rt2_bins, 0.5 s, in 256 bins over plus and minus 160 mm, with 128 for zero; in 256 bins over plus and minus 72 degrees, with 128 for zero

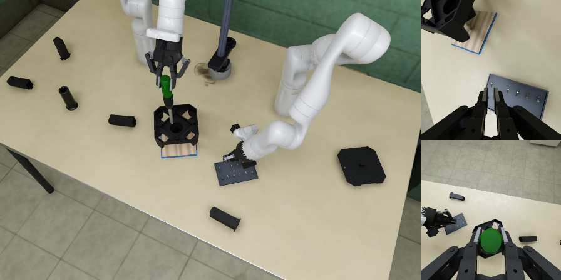R 424 7 1148, 50 10 -86, 19 -98 0, 31. L 432 235 856, -1 -50 -86, -78 54 -31, 10. Camera 1017 433 1987, -47 -22 -85, -43 90 1

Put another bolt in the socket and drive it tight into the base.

0 125 94 89 128 129 129 255 123 135 108 168 124 97 232
